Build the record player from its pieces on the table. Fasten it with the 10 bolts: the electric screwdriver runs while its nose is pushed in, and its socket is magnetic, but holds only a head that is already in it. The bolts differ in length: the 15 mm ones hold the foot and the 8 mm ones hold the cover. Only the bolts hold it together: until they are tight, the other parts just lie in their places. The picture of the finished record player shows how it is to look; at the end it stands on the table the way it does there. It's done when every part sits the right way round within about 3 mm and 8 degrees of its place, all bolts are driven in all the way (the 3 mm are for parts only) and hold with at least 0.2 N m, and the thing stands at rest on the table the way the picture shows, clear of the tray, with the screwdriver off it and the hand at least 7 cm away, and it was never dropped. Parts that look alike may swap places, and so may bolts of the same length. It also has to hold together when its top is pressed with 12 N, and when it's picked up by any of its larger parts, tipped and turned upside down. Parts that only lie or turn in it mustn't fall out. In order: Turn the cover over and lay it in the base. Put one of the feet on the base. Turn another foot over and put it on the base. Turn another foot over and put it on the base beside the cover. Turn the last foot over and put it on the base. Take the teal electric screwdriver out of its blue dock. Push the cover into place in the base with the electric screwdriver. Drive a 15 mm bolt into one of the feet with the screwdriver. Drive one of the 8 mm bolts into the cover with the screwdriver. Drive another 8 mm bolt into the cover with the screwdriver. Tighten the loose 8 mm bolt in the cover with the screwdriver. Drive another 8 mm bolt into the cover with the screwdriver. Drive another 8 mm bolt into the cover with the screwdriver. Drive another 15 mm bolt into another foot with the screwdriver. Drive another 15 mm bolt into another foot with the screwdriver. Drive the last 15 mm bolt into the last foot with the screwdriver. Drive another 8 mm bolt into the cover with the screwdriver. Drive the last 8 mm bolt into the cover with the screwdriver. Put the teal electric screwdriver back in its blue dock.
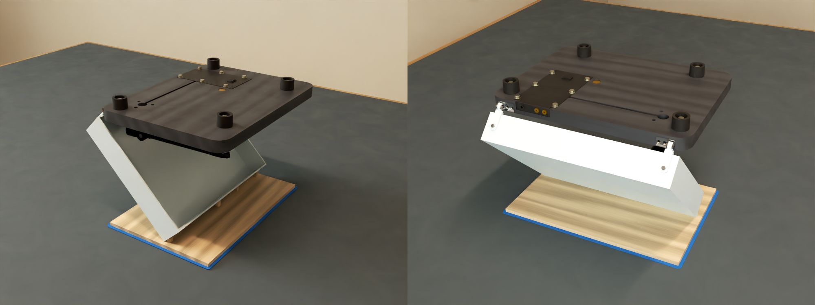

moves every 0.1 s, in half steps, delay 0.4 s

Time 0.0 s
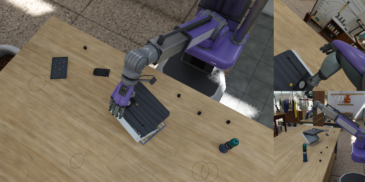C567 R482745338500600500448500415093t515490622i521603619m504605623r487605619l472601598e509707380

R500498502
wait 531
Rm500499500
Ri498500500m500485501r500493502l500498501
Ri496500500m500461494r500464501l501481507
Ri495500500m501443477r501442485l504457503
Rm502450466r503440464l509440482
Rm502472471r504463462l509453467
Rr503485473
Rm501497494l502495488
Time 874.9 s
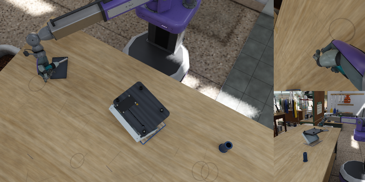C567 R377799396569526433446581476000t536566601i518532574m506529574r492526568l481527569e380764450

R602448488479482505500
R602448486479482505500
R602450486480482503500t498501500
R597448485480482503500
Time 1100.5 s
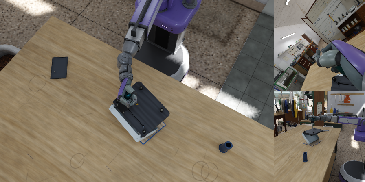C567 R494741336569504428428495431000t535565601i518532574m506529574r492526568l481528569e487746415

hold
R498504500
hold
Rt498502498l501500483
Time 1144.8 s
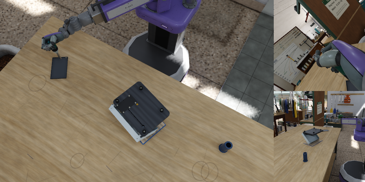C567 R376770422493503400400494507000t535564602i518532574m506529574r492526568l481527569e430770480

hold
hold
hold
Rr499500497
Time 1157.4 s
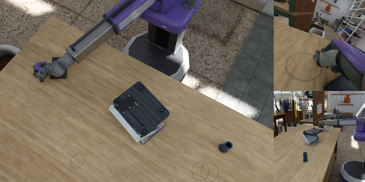C567 R347821413462592488428479566000t535564602i518532574m506529574r492526568l481527569e407777419

Rr500500496l502500483
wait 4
R500494500
R500492500500500498500
R500486500497496497500
R502478501493494498500
R507464504487488499500
R512456505483484498500r500499497
R514450507479480499500
R514444507473476501500
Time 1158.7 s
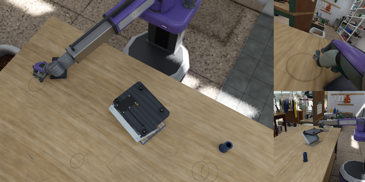C567 R347820412463592487427480566000t535564602i518532574m506529574r492526568l481528569e407777420

R518440508471474501500
R521438511469474502500
R521438511469474502500r500500497
R521440509470474504500
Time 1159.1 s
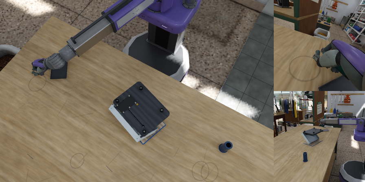C567 R349812412465590473421488560000t535564602i518532574m506529574r492526568l481527569e409770428

R520440507468474504500
R520440507468474504500
R523440509469476506500r500501497
R523440509467478507500
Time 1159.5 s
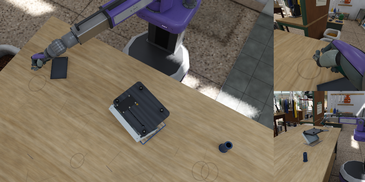C567 R352801413471581449411497546000t535564602i518532574m506529574r492526568l481527569e414762442

R527436508467478507500
R527434508467480508500
R528432505465480509500
R528432503465482509500r499500497
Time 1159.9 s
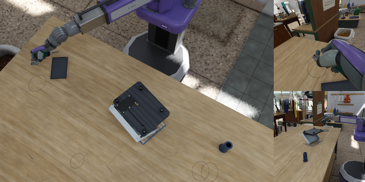C567 R357789413478567429405502531000t535564602i518532574m506529574r492526568l481527569e416757455

R529430501465482509500l501500484
R531430500465482509500
R530430503465482509500
R527432501465484509500
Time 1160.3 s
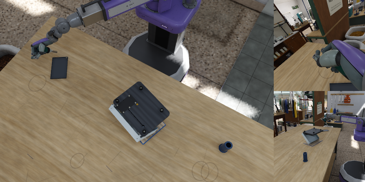C567 R362776413486547413401502517000t535564602i518532574m506529574r492526568l481528569e419755465

R523442500469486508500
R518454499475488506500
R513468501483492504500
R511478501488494503500r500500496
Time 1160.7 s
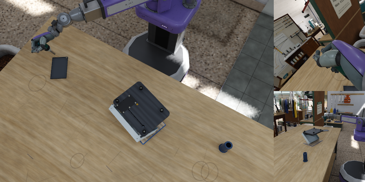C567 R368761413494524403400498505000t535564602i518532574m506529574r491526568l480527569e422753471

R507488502l502500483
hold
R500496500500500500500
hold
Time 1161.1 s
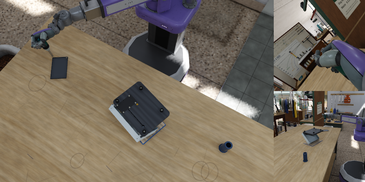C567 R372751412501506400400494498000t535564602i518532574m506529574r491526568l480527569e422754473

hold
R502498501
Rr500500497
hold
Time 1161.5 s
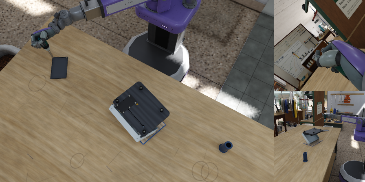C567 R373750412502503400400493497000t535564602i518532574m506529574r491526568l481527569e422754474

hold
hold
hold
Rl502500483
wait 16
Rl502500484
hold
hold
hold
hold
hold
hold
hold
Rr501500497
hold
hold
Rr500500497
hold
Rr499500497
R503504505
R505514511502502500500
R509532520502504500500
R513546528502506500500
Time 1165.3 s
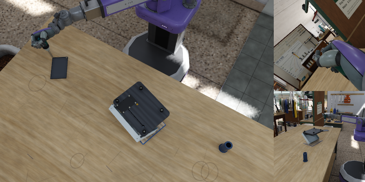C567 R373750412502503400400493497000t535564602i518532574m506529574r492526568l481528569e422754474

R517554535500506500500
R516558539500508500500
R517560541502508500500
R518562539502506500500
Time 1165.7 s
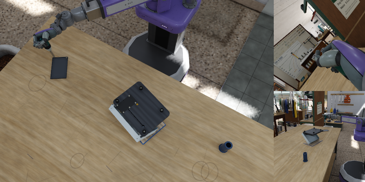C567 R374754415501503400400493499000t535564602i518532574m506529574r492526568l481527569e423756475

R517558535502506500500
R517554533502506500500
R513542526502506500500l501500484
R509528518
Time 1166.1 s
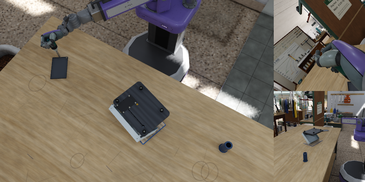C567 R377766423495503400400493505000t535564602i518532574m506529574r492526568l481527569e429766480

R502512508
R501504504l502500484
hold
hold
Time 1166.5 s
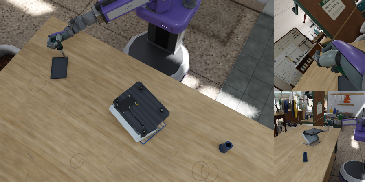C567 R379777428491502400401493509000t535564602i518532574m506529574r492526568l480527569e434775485

hold
hold
hold
hold
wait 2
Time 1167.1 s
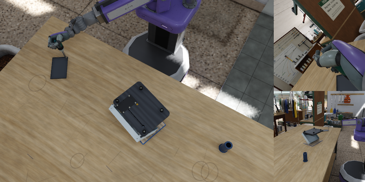C567 R380778429491503400401493509000t535564602i518532574m506529574r492526568l481527569e434776485

hold
hold
hold
Rr500500496
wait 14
R502504500r500501497l502500484
R502510500
R500512500
R500508500
R500506500r500500497
hold
R497500497
R494500493
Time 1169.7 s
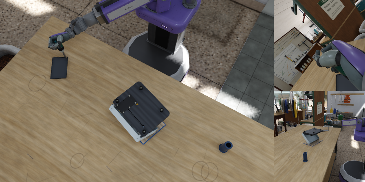C567 R380780429491503400401493509000t535564602i518532574m506529574r492526568l481527569e434778485

R489500488
R488500486
R491500488
hold
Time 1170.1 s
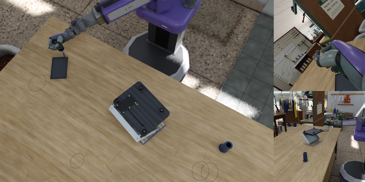C567 R379781429491503400401493508000t535564602i518532574m506529574r492526568l481528569e434778485

R500498500
R503498505r499499496
R506498509
R508498508
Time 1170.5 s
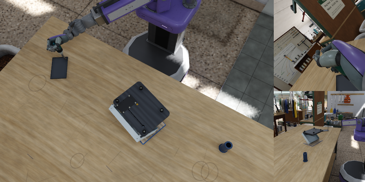C567 R377781426491504400401493508000t535564602i518532574m506529574r492526568l481528569e432778483

R508496508
R506496509
R506498509r500500497
R506498509
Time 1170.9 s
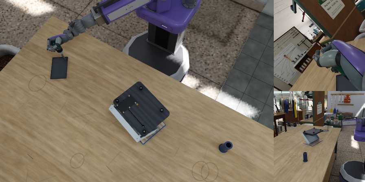C567 R378781427491504400401493509000t535564602i518532574m506529574r492526568l481528569e432778483

R506496507
R503494505
R502492501
R500490500
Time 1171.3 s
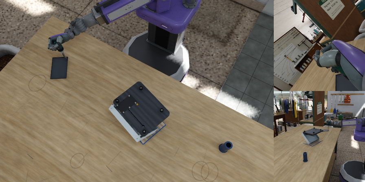C567 R379781428491503400401493509000t535564602i518532574m506529574r491526568l481527569e434778485

R499490496
R496494493504502499500r500501497
R490500484511506495500
R481504474518508489500
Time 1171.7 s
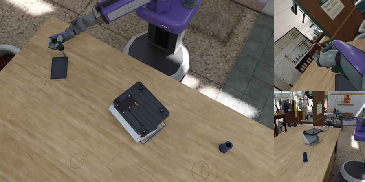C567 R380780429491503400401493509000t535564602i518532574m506529574r492526568l481527569e434778486

R470512464525512483500
R465516461529514482500
R466518465529516482500
R468518471527516485500
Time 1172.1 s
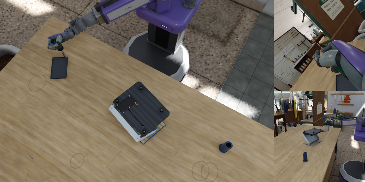C567 R379779428490505401401494510000t535564602i518532574m506529574r492526568l481527569e434776484

R468522473527514485500
R466526474527514483500r500500497
R464532474529516482500
R461534477532518481500
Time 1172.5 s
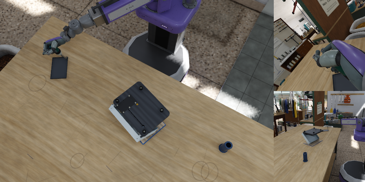C567 R372783420483524404402503518000t535564602i518532574m506529574r492526568l481527569e430770475

R463536478535518483500
R466536480536518487500
R473536482537518491500
R475538484537520492500
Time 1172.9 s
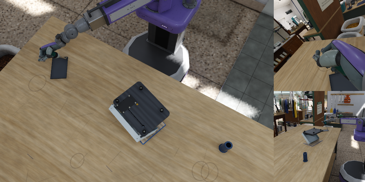C567 R365790415478542412405510528000t535564602i518532574m506529574r492526568l481528569e425766464

R478538487538520494500
R481538490538518496500
R482540492540518496500r499499496
R483542496540518496500
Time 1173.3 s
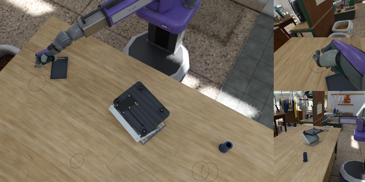C567 R358798411473562426410511542000t535564602i518532574m506529574r492526568l481528569e419764451

R481542499538518496500l501500484
R482542503538518496500
R483538506536516497500r500500497
R486534510534516495500
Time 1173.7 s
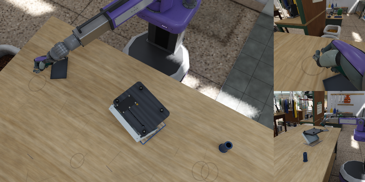C567 R353807409467579448416501555000t535564602i518532574m506529574r492526568l481528569e415767437

R488528509526512495500
R493520506518508497500
R499508504510504498500
Rl502500484
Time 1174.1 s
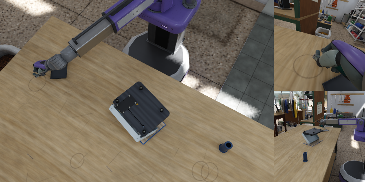C567 R349816410463589473423487563000t535564602i518532574m506529574r491526568l481527569e410773425

R502498501
Rr500501497
hold
hold
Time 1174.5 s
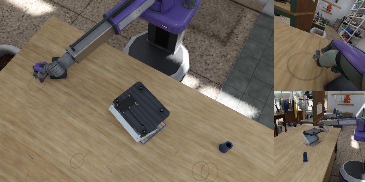C567 R347820412463592487427480565000t535564602i518532574m506529574r492526568l481527569e407777419

hold
Rr499500497
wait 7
Rr500500497l501500484
hold
hold
hold
hold
hold
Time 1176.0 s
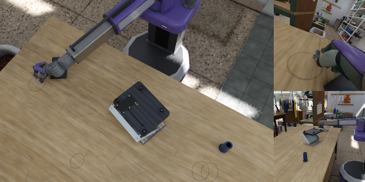C567 R347821412464592487427480565000t535564602i518532574m506529574r492526568l481528569e407777419

hold
hold
hold
hold
hold
hold
hold
hold
Rl502500483
hold
Rr500499497
hold
hold
hold
Rr499500497
hold
hold
hold
Rl502500484
Rr500501497
hold
Rl501500484
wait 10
Rl502500483
hold
hold
R500494502r499500497
R498490500
R500484502498496499500
R502476501494492500500
R507466504488488501500r500500497
R509456504482486501500
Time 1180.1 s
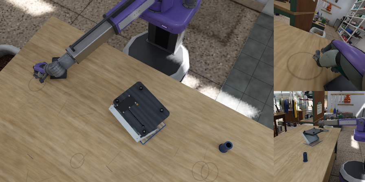C567 R347821412464592487427480565000t535564602i518532574m506529574r492526568l481528569e407777419

R514446507478480502500
R517438508474476503500l501500484
R517436510472476503500
R519434510469476502500
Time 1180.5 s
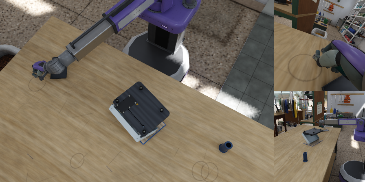C567 R347817412464591482424483563000t535564602i518532574m506529574r491526568l481528569e408774422

R519432510470474504500
R521428509470474504500
R519428512470476506500
R521426511469476506500
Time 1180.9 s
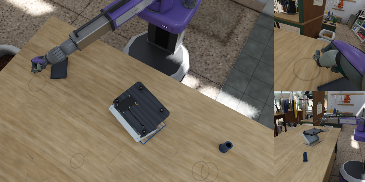C567 R350806412466586461416491553000t535564602i518532574m506529574r492526568l481527569e412765434

R523428509469478506500
R524424506467478507500
R524426506467478507500
R522428507467480508500l502500483
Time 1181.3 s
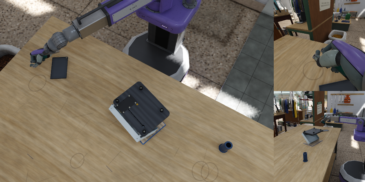C567 R354792412472574439408498539000t535564602i518532574m506529574r492526568l481527569e416757448

R524424506465482509500
R528422505465482509500
R533420506465482509500
R533422506465484509500
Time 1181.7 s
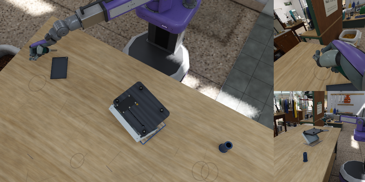C567 R359777413479557420403501525000t535564602i518532574m506529574r492526568l481527569e419752460

R530420505465486509500
R527420501467486508500
R524430498471488507500
R518444499477490506500
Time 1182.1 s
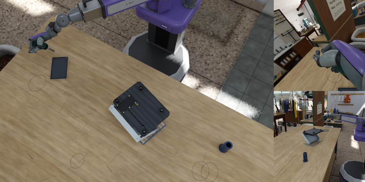C567 R364762413487535407401499514000t535564602i518532574m506529574r492526568l481527569e421749468

R515460500483494504500r500499497l502500484
R509474502489496505500
R504486501
Rr500500497
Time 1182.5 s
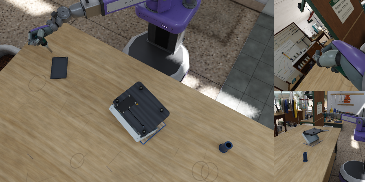C567 R370746413494513401400495506000t535564602i518532574m506529574r492526568l481527569e424746472

hold
R502498501
hold
hold
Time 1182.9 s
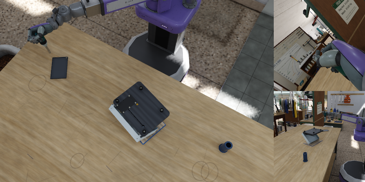C567 R372740413496503400400492503000t535564602i518532574m506529574r492526568l481527569e424746473

hold
Rl501500484
Rr499501497
hold
hold
Rl502500484
Rr500500497
hold
hold
hold
hold
hold
hold
Rr500500497
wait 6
Rr501500496
hold
hold
Rr500500497
hold
hold
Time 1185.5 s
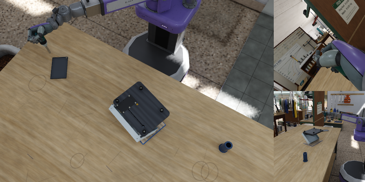C567 R372740413497503400400492503000t535564602i518532574m506529574r492526568l481527569e424746473

Rr499500497
hold
hold
hold
hold
Rl502500484
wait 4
R503504503
R504514507
R508530515
R510546522r500500497
R514566531
R519580541
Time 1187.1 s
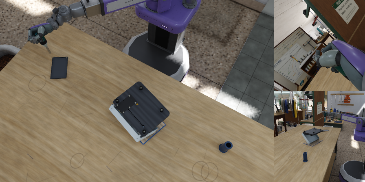C567 R372741413497503400400492503000t535564602i518532574m506529574r492526568l481527569e424746473

R522588544502502500500
R522588544
R521580540502502500500
R517572535502502500500
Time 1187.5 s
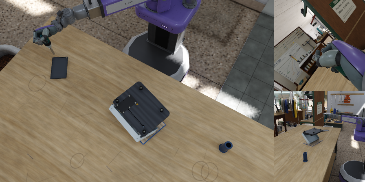C567 R374751418496503400400492503000t535564602i518532574m506529574r492526568l481527569e426753476

R515558525502502500500
R508544516504502499500
R506526507
R502514501
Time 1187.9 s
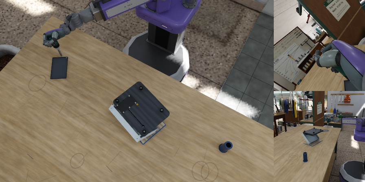C567 R379769426495503400400492505000t535564602i518532574m506529574r492526568l481527569e431768483

R502506500502500500500
hold
hold
hold
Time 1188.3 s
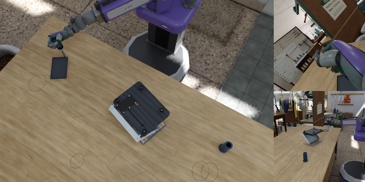C567 R380777429493503400400492506000t535564602i518532574m506529574r492526568l481527569e434775486

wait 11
Rl501500484
hold
hold
hold
Rl502500484
hold
hold
hold
hold
hold
R500500500
R500506500
R500510500
R500510500
R500508500
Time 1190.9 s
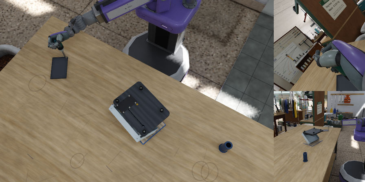C567 R380778429493504400400492506000t535564602i518532574m506529574r492526568l481527569e434776486

R502506500
R500504498
R497500495
R492500492500502498500
